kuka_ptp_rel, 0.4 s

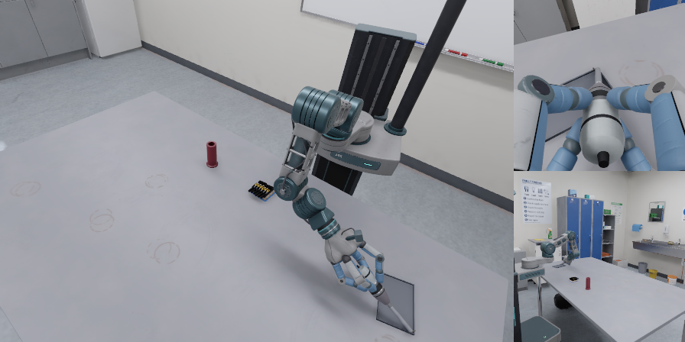R joints 20 -9 58 115 -62 -6 66, 617 168 78, 32 83 -45, 40 -55 -73, 26, tips 0 -23 154, 24 0 154, 0 22 154, -23 0 154. Torso joints 573. Base. Camera 1090 -16 785, -70 -24 -67, -39 92 7

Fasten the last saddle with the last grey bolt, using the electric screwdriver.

PTP_REL {A1 -4.08, A2 6.38, A3 0.02, A4 0.83, A5 -0.40, A6 1.77, A7 30.63}
GRIP(11.5)
